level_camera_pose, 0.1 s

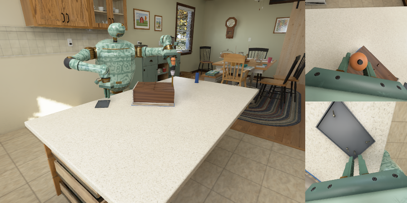R -360 439 1292, 0 100 0, -91 0 42, 14. L 156 194 1307, 26 85 -46, -87 0 -49, 35. Base. Camera 1240, 0 35 94, 100 0 0
R410610573500600500409500542014 L539549577526585454413500451035 B500500500

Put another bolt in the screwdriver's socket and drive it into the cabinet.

L539550577526585454413500451000
